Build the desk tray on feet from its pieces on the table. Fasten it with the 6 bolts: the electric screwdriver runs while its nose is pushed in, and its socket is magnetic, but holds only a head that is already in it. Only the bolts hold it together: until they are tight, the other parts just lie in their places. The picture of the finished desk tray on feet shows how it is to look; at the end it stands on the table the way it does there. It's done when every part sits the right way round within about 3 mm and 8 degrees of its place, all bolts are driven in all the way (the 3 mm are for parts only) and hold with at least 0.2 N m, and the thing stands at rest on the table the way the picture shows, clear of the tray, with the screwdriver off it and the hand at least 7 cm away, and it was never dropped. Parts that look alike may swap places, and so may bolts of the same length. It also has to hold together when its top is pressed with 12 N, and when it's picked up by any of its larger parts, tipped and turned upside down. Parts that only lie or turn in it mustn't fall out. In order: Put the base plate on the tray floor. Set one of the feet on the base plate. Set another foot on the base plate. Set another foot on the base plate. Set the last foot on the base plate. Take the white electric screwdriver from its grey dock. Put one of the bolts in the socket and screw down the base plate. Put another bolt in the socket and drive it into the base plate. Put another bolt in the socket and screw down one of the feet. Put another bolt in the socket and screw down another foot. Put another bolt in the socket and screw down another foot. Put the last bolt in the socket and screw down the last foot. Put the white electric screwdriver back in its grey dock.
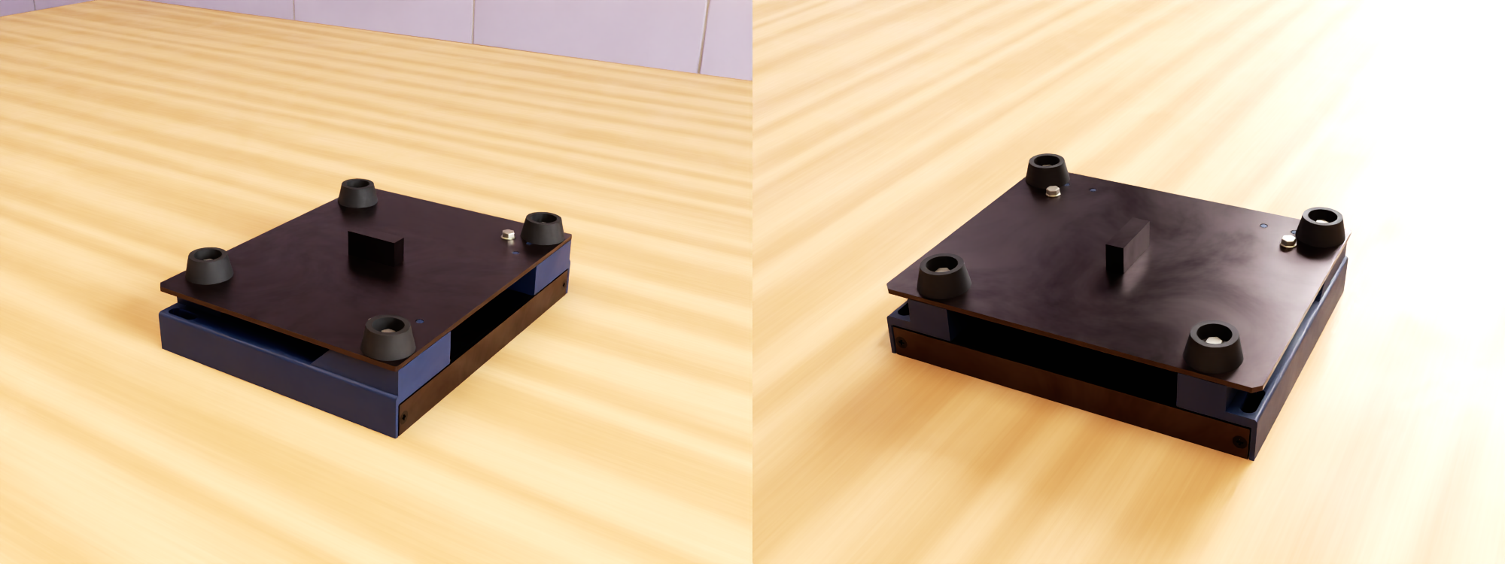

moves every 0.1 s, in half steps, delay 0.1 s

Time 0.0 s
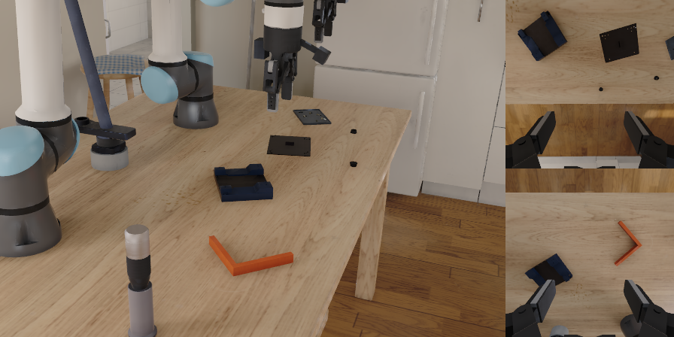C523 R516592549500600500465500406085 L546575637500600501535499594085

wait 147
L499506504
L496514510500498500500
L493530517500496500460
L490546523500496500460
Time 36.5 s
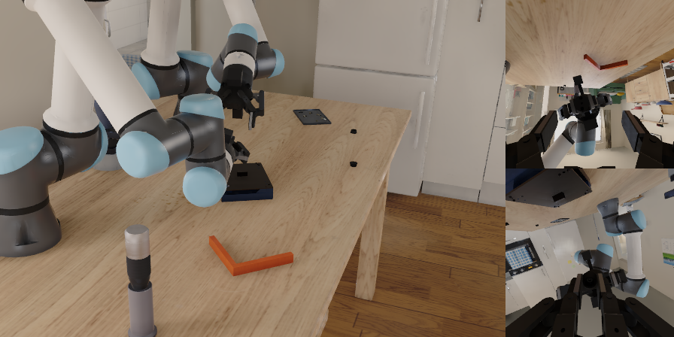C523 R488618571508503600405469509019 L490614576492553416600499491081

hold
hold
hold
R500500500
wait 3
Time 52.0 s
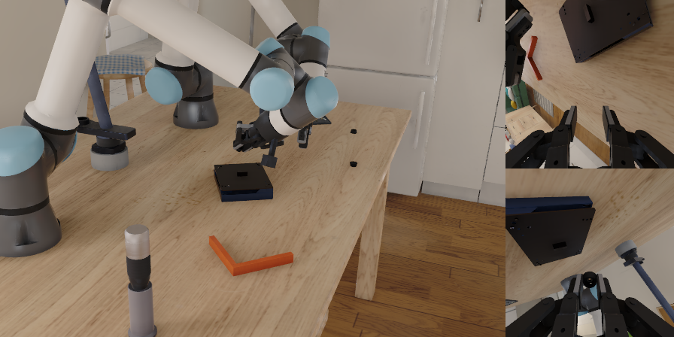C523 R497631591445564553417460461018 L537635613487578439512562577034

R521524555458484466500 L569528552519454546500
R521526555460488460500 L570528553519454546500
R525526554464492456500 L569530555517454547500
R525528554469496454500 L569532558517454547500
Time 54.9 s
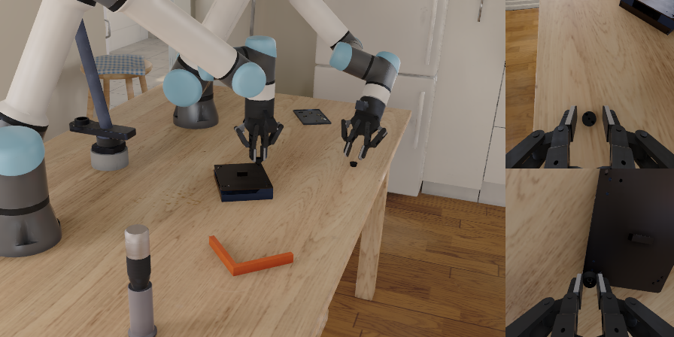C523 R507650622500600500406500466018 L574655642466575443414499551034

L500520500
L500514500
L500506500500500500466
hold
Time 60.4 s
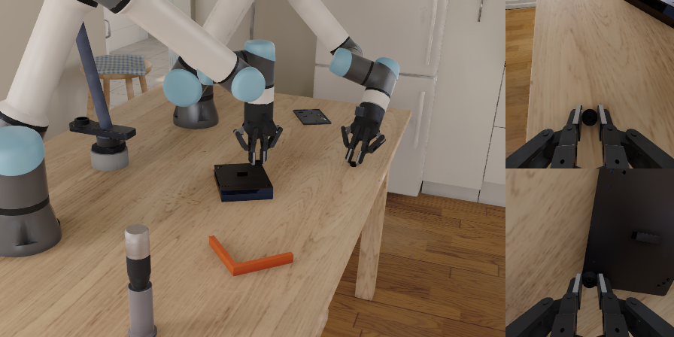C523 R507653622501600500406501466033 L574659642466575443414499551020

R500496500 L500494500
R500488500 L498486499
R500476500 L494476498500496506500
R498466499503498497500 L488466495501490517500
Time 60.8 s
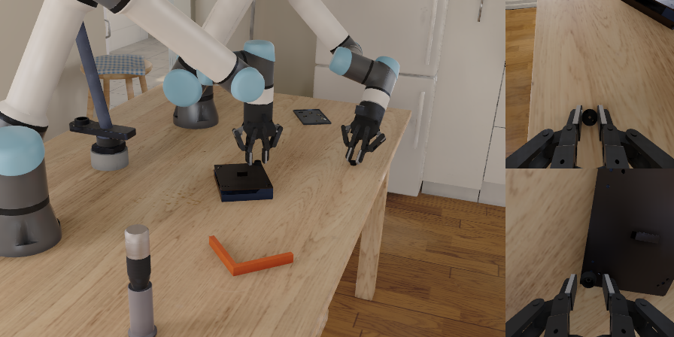C523 R507652622501600500406501466035 L574658642466575443414499551020

R498456499506490490505 L478458492503484530500
R500448497509484481500 L464454487506478542500
R502446494510478474500 L454456483511470555500
R502448491511472467497 L448460481514466563500
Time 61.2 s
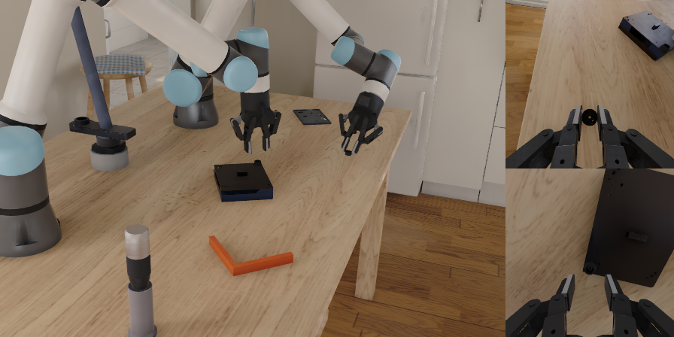C523 R506643622509600504409510460039 L569649640458569441410479539020

R502448489510468461500 L446460479516466570500
R504450490508468457500 L446462479518468571500
R504450493507470456500 L445464481520468571500
R502450494504470453500 L443466480523470574500
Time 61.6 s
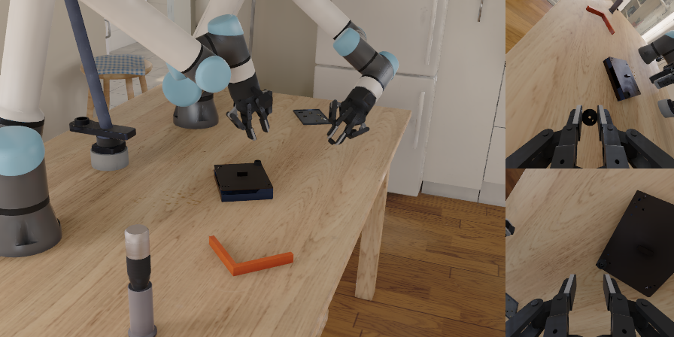C523 R507631620534593516427537442036 L557640636444552435425435511020

R504452493500470452500 L443466480525472572500
R502454491497472452500 L445468481526474573500
R502452491497474452500 L445466478529474573500
R505454491494476452500 L446466479529476573500
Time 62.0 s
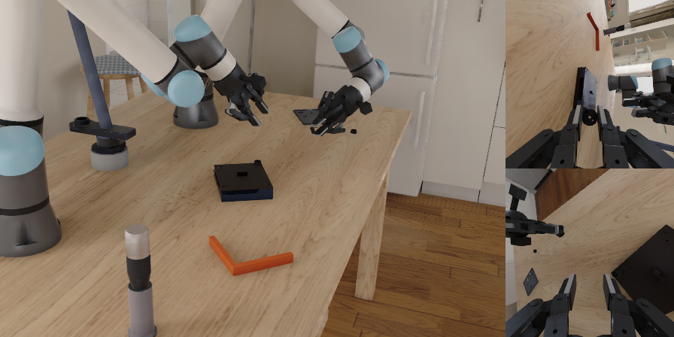C523 R507620618559576528460558429036 L545632632437533430471406482020

R510460495493480457500 L445464481530478575500
R518474500493486465500 L445464481530480575500
R524490505494492473500 L448466481530484569500
R529504509498496485500 L456472483527486561500
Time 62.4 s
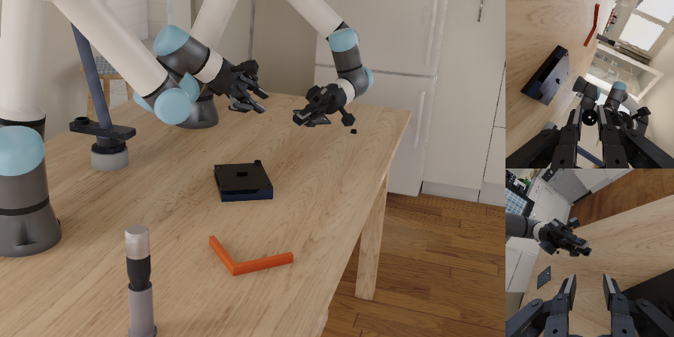C523 R509611617575556535490562422036 L533624627436515424528413459020

R526510510499498492500 L467478487522490548500
R517510507 L477484490514494533500
R509508505 L487492494507498517500
hold
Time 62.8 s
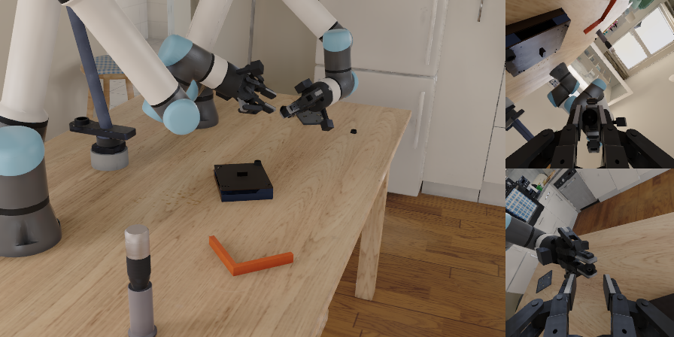C523 R514612618579551535496561421036 L525619624439505421560437450020

hold
L500500500500500500500
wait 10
R502500501
R507504504
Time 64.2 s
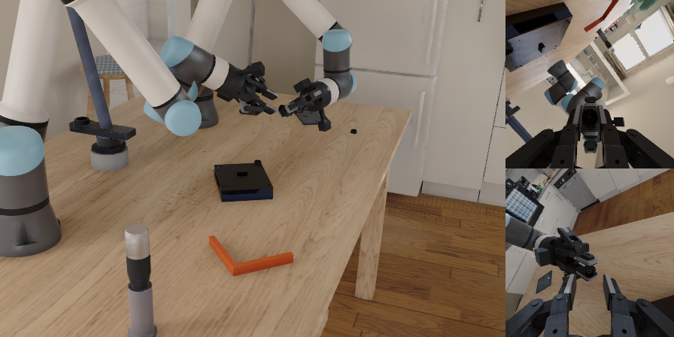C523 R514612619579550535496561421036 L524619624439505421561439449020

R515510508
R516512509
R516512509
R515510508
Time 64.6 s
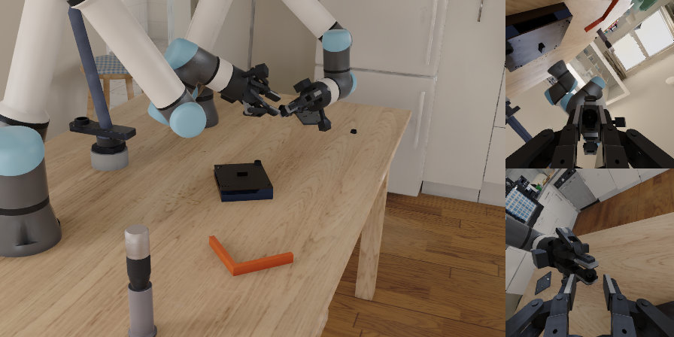C523 R517614620579550535496561421036 L524619624439505421561439449020

R512508505
R506504502
R502502501500500500464
hold
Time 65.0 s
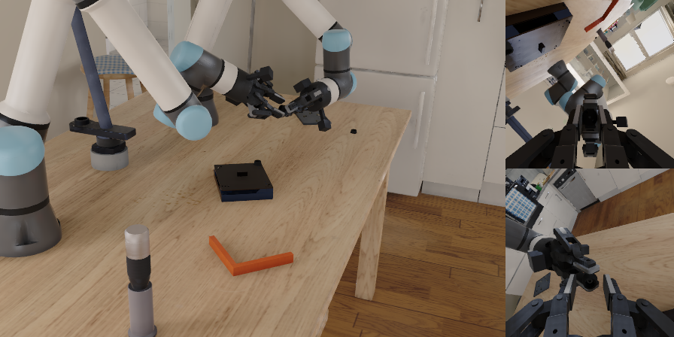C523 R520616621579550535496561421036 L524619624439505421561439449020

hold
hold
hold
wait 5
L500500500500500500516
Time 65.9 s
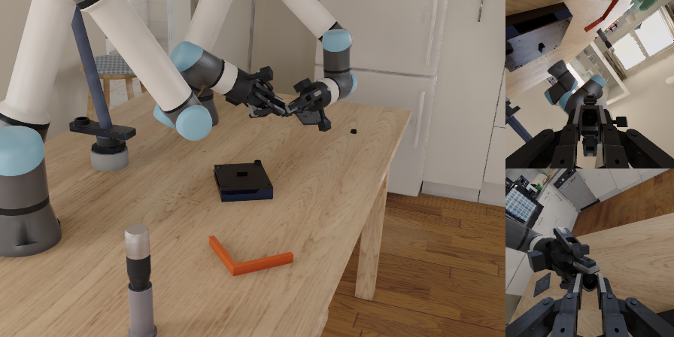C523 R520616621579550535496561421019 L524619624439505421561439449020

hold
hold
hold
hold
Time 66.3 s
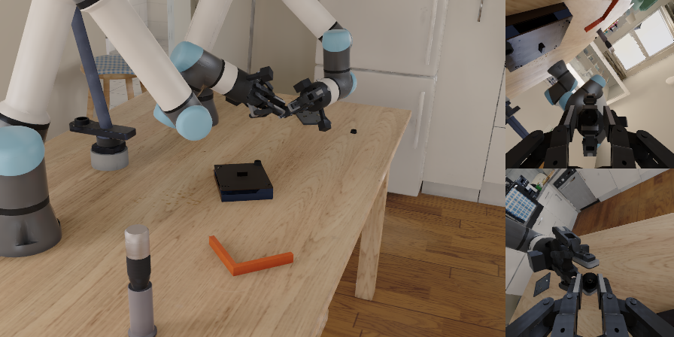C523 R520616621579550535496561421019 L524619624439505421561439449036

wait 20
R497498500 L505502504
R491498498499498502500 L511506509498500496500
R484500494496498505500 L520514520493504486503
R474504493491496511500 L529522536488510474503
R468512494483492517500 L540526554484514457503
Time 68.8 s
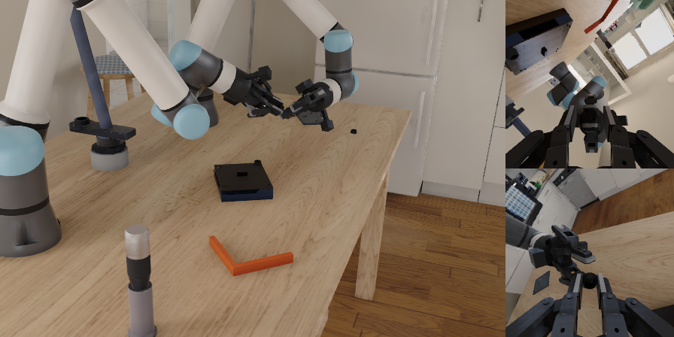C523 R518616621578552535496560420019 L527620626438506422557435450036

R463522494476490524500 L549528569478520441503
R460532494472488529500 L552528577476526431497
R457536494470484532500 L554530581478530428500
R456538496468482533500 L554532584479532426500
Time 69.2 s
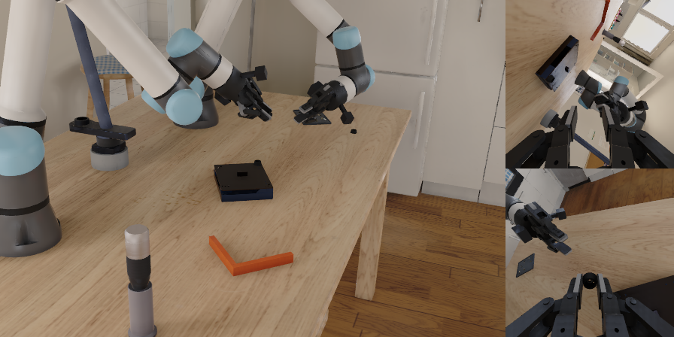C523 R510621619566569531494546411019 L537627640433520429519412457034

R454538495470480535500 L556532581481534428500
R454540492471480536500 L558530580485538429500
R457540492471478536500 L556528581490540430500
R457540492473478537500 L557526584491540431500
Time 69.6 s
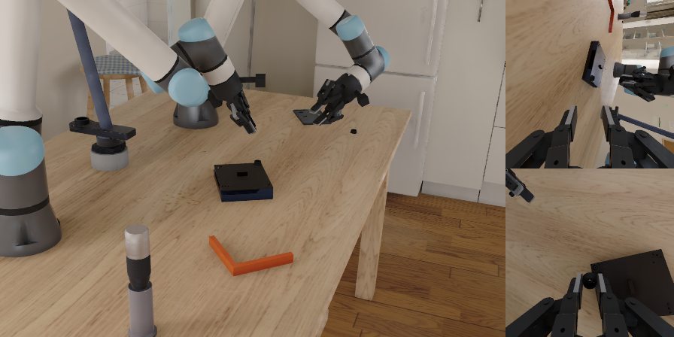C523 R500629618542588521499524403019 L549634658434546441461412474034

R456540493476478537500 L555526583494540434500
R460540494477478536500 L555526583500542436500
R466540494481480531500 L555530583506544439500
R473538498486484525500 L555530586510544440500
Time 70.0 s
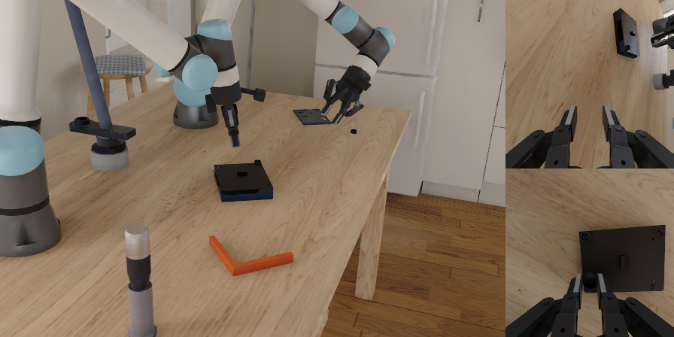C523 R491639617514599508513506401019 L562640677448573456419441498034

R482534500491490516500 L557530584513544442500
R490526499495494509500 L555530583518544446500
R496518499 L554532584524544449500
R500510500499500502500 L552530580525540453500
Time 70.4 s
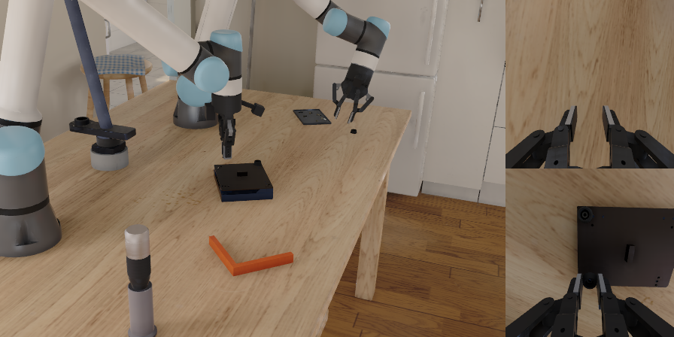C523 R486646616500600501521501402019 L574646696471593476406477524034

L546524569524534463500
R500500500 L538518554522526472500
L524512537517518480500
L511508521511510488500
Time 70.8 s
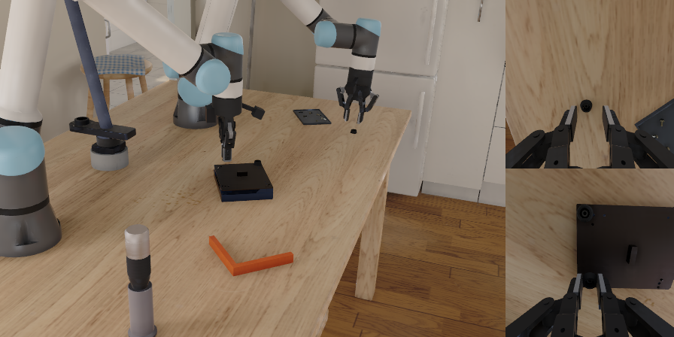C523 R486647616500600500521500402019 L584652711494600496412496546034

L503504508
hold
L501500498501500498500
hold
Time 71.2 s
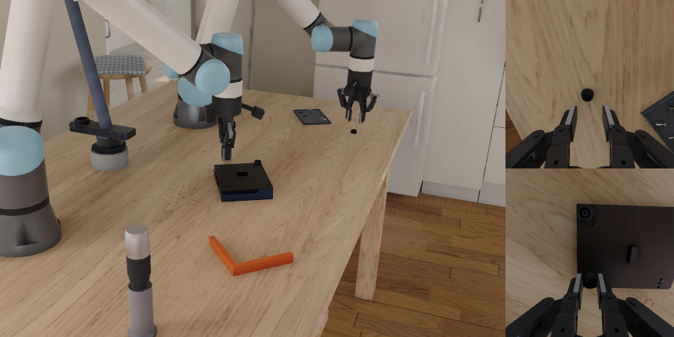C523 R486647616500600500521500402019 L585653714499600501414499550034

L500500500
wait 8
R498502499
R487508497 L497510495
R476516495 L496520489
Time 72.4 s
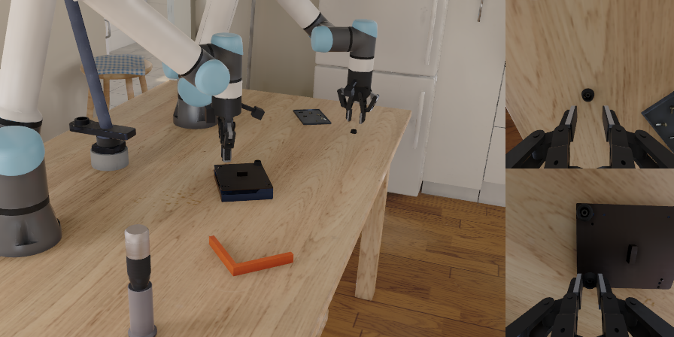C523 R486648616500600500521500402019 L586653714499600501414499550034

R476518495 L496526486
R487516497 L496524489498500499500
R494510498 L497520492
L500516497
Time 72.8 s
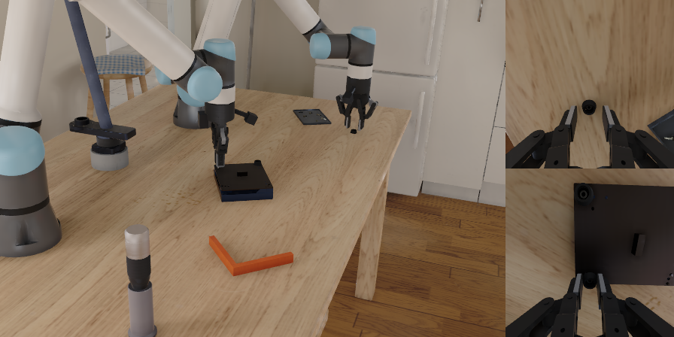C523 R482651615500600500521500402019 L585658711500600501414499550034

L500510500
L500504500500500500466
hold
hold
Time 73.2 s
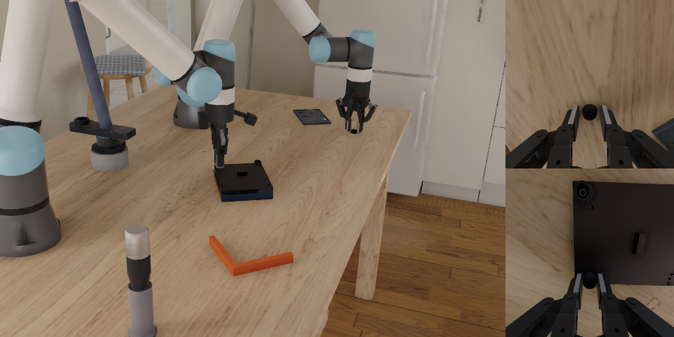C523 R482651615500600500521500402019 L585660711500600501414499550019

hold
hold
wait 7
R500502500
R500506500
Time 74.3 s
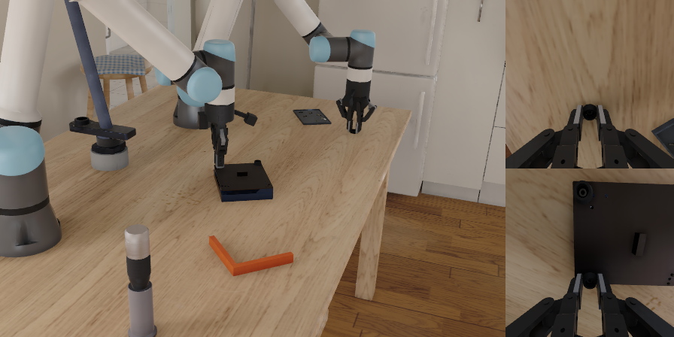C523 R482651615500600500521500402019 L585660711500600501414499550018

R500508500
R500508500
R500508500
hold
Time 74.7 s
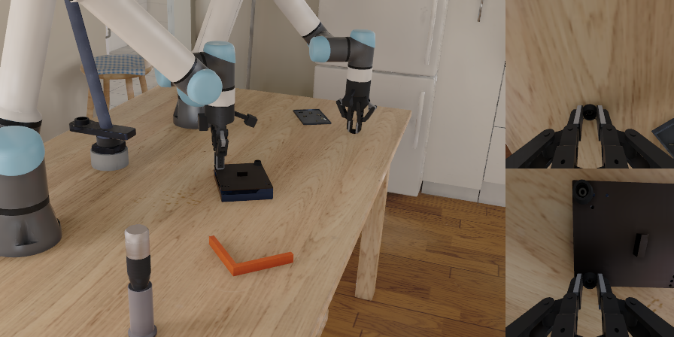C523 R482652615500600500521500402019 L585660711500600501414499550018

hold
R500506500
hold
R498506499
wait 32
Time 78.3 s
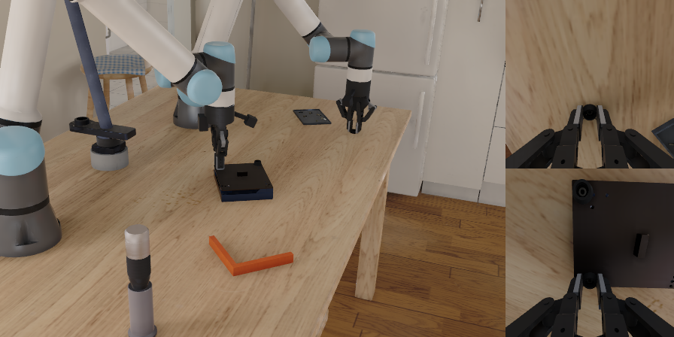C523 R482652615500600500521500402019 L585660711500600501414499550018

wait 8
R498506499500500500515
hold
hold
hold
R500500500 L500496500
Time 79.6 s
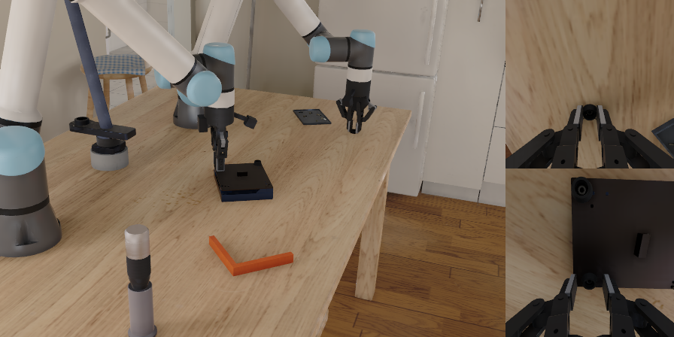C523 R482653615500600500521500402034 L585660711500600501414499550018

R502494501 L500488500
R502484501 L497478495499502502500
R502472501503500497500 L489470485495502506500
R506462502508500497540 L478462470488500511500
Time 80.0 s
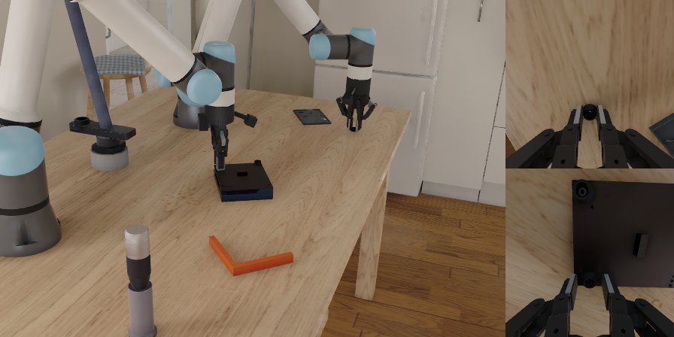C523 R482652615500600500521500402034 L584658710499600500414499551018

R517458505515498495540 L466458451480500517500
R527456505524498491540 L453458438473502524500
R536460508533498486520 L444462424468500530500
R543464508540496482500 L436464415467498535500
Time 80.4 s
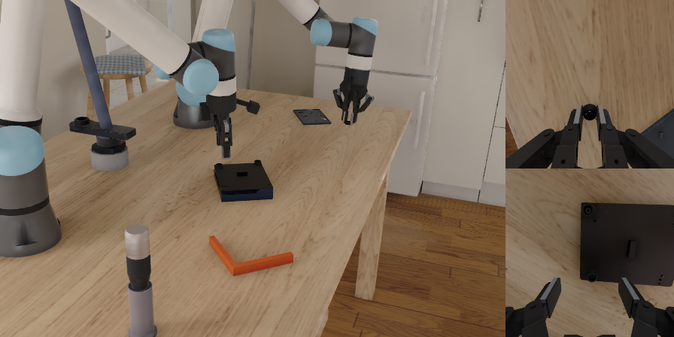C523 R485643616505599511522510403075 L577649700488598487415496552018

R546466508540494479500 L436466415468496536500
R549466508540492476500 L439464415468494536500
R552464508541490472500 L440464413468492536500
R552462508539490470500 L443466416470492537500
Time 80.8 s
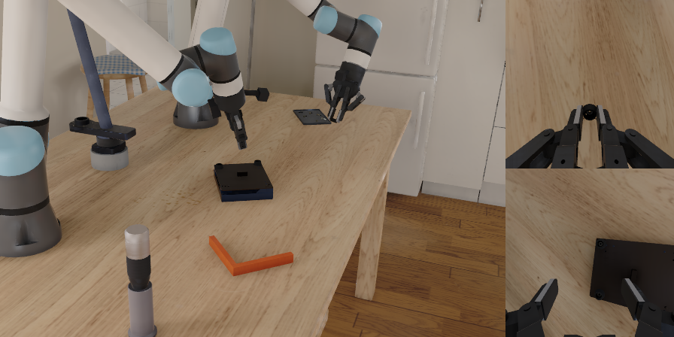C523 R495635618518590540530533411080 L563641682465587465415487551018

R550464507536488468500 L443466416471490539500
R549466505533486465500 L443464416474488539500
R547466507532486464500 L442464417476486540500
R547464510530484463500 L442464417479484540500
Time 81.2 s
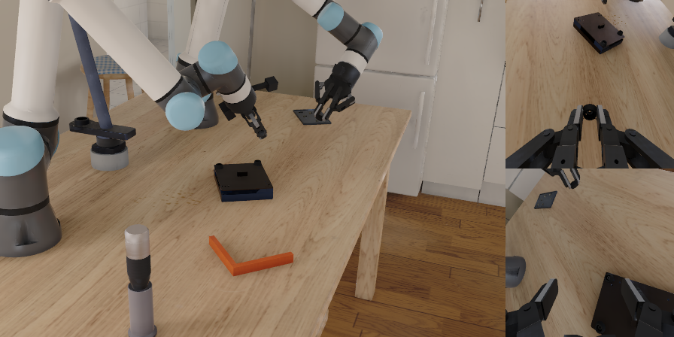C523 R506626619533570563547546425080 L551633663448567447417474549018

R546464508529482461500 L442462415480484541500
R544466507527484460500 L442462415481482540500
R540470506522486463500 L442464417484480539500
R534476503518486468500 L444466422487480539500
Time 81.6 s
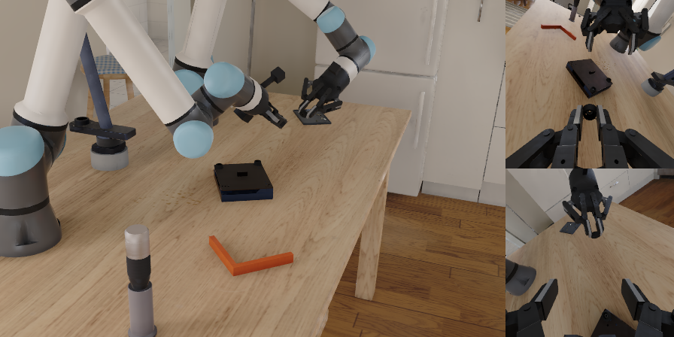C523 R516618621541546579568542440080 L538625645440542432421457544018

R526482504513490476500 L450470432490482536500
R517490502508494485500 L461476444492484530500
R509496502 L473482458496488520500
R503500500503498497500 L484490473497494513500
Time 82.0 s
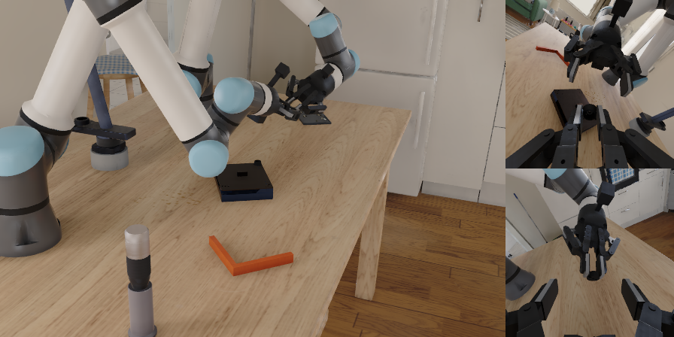C523 R522613621541532585579533449080 L527618629441522422429440537018

L494496489
hold
L500500500500498500500
hold
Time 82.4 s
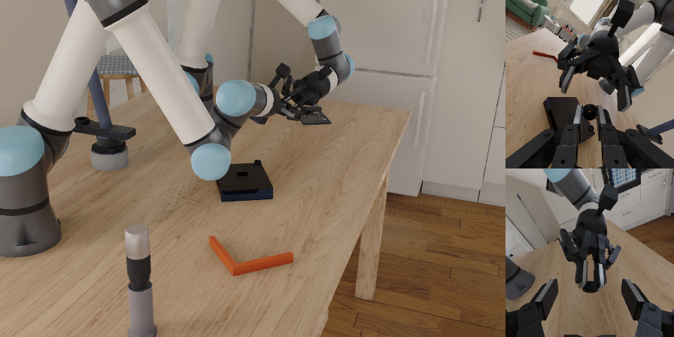C523 R522613621541530586580533450080 L525617626442518420431437536018

hold
hold
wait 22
R495498490499504502500 L498502496498504496500
R490496475495510503460 L494504492496510489500
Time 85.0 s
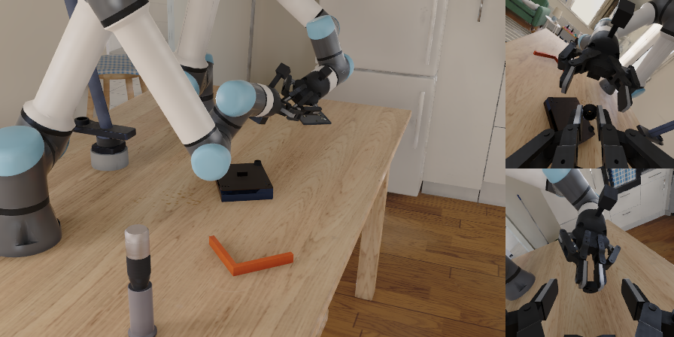C523 R522613621541530586580533450080 L524617626443518420431437536018

R482496457490516505460 L486506488493518481500
R472494441488520505466 L482508484490526472500
R465488422485524508500 L479510479486532464500
R460486409481528513500 L476512476485536460500
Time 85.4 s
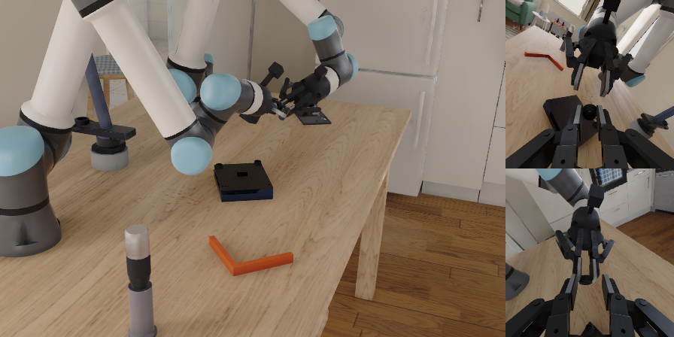C523 R518612612549536579573532440034 L522618623435522427429449548018

R458488408480530514500 L474514478483538459500
R458488408480528514500 L474514478482540460500
R457488406478528516500 L474514478480540462500
R455488405477528517500 L477514477479540463500
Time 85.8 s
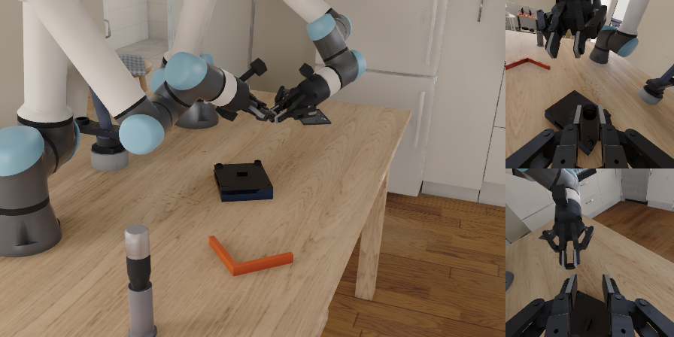C523 R509609592560550562556529422034 L517621618425535444435479573018

R455488402479526518500 L477514477481540464500
R457488401480524520500 L477514477481542464500
R455488402479524521500 L479514476479544466500
R454488404477524523500 L480514477478544467500
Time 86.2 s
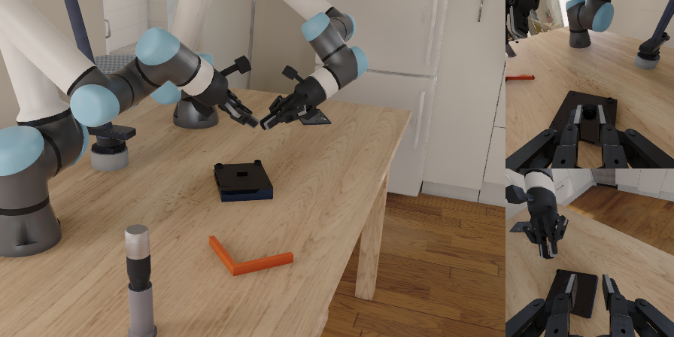C523 R500607571563565542537523410034 L512625613421548462460507591018

R454488407479524524500 L480514477478542467500
R454486407482522524500 L477516477478542470500
R455486405482520524500 L479516476478544470500
R457486404482518527500 L479514476478546470500
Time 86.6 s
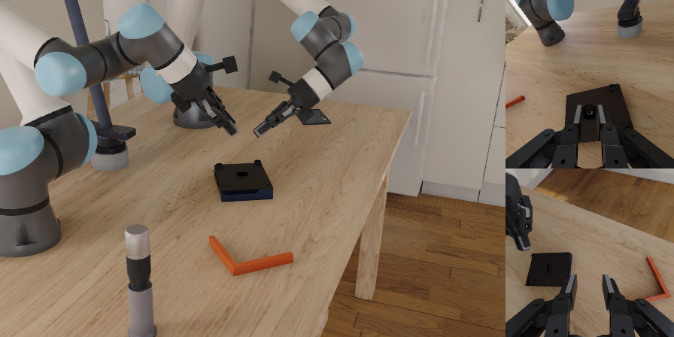C523 R490605550557579522518514403034 L507628608424562479497529596018

R457484404483518528500 L479514476480546472500
R456484408486518528500 L477514477480546472500
R456486408486516528500 L477512477478546473500
R453486405488514529500 L477512477480546474500
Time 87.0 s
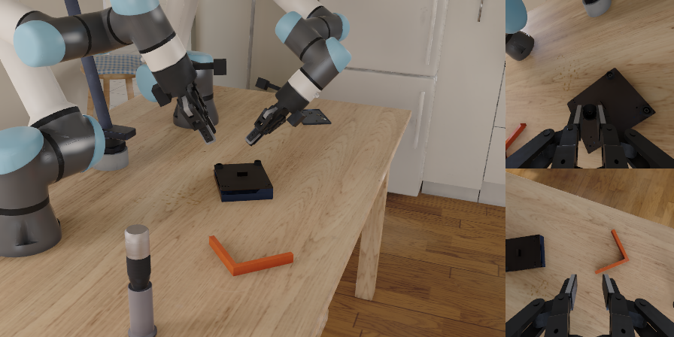C523 R480602530544590506503506400034 L502631603434575494537540584018

R451486407489514530500 L477514477481546476500
R451488410491514532500 L477514475481548476500
R451488410492512530500 L480512474481548476500
R453486405494510532500 L480512477481548476500
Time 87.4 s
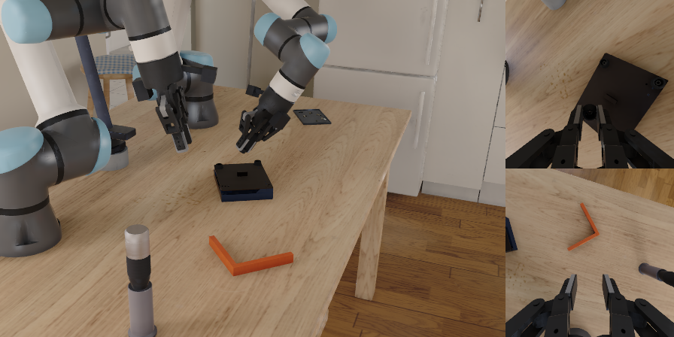C523 R469599510524597496492498400034 L498634598448586503571541557018

R450486403495510533500 L480514477481548476500
R448488404496510531500 L480514477484548476500
R451488407498508530500 L479514476484546476500
R453490405499508531500 L477514475486546477500
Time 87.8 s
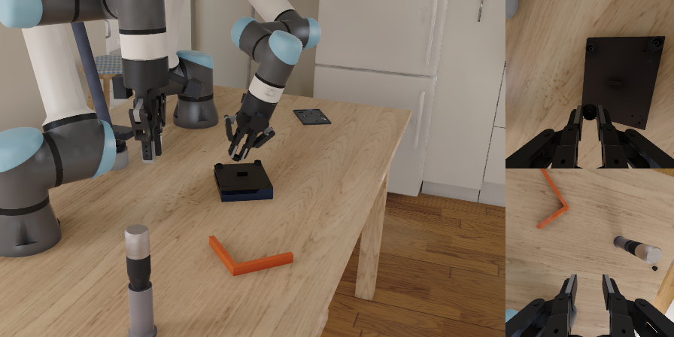C523 R458596489502600492486493401034 L494637593466594507593532521018

R454500407502506528500 L479514476486548477500
R459512413503504524500 L481514476486548477500
R462530416501504520500 L481514476487544478500
R463546417500502516500 L480516477489540479500
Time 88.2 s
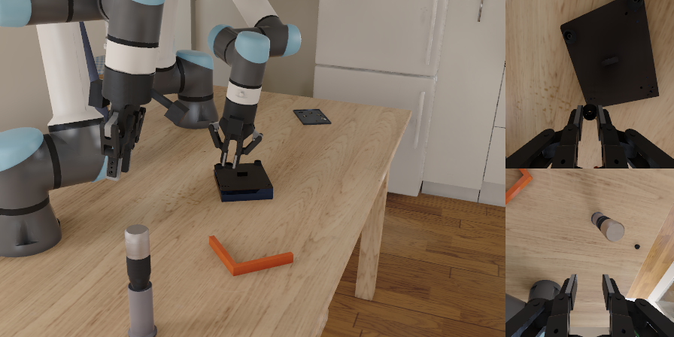C523 R448596470482598494483491402034 L489640587485599506597515483018

R465560422499502513500 L485520481492532482500
R467562429499502510500 L491522486493522486500
R467564429501500508500 L495522493495514493500
R466564430501500508500 L497518497
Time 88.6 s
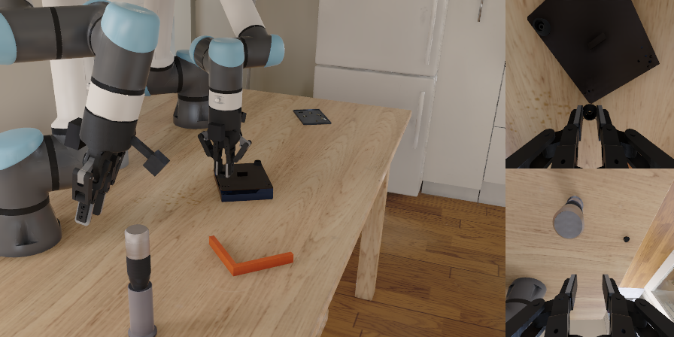C523 R440608453473596496482491402034 L486644583499600501591501459018

R464568432502502513500 L497514500
R467574434504502517500
R469578438507502522500 L500500500501500498500
R469580441509502526500
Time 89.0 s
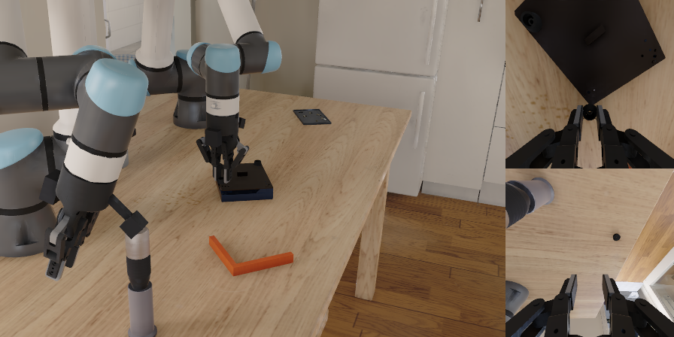C523 R433623438464593500482493402034 L485647582500600500590500456018

R472584444511502530500
R477582448511500530500
R480578456510500528500
R482566463509498524500
